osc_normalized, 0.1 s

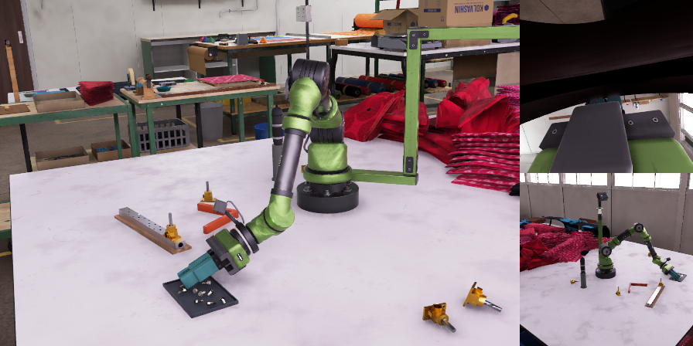R 553 -137 21, 62 -66 -42, 73 69 0, 8. Camera 1451 399 540, -89 -36 -29, -37 93 -4

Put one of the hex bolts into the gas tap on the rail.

[0.003, -0.006, 0.031, 0.000, 0.000, 0.000, 1.00]
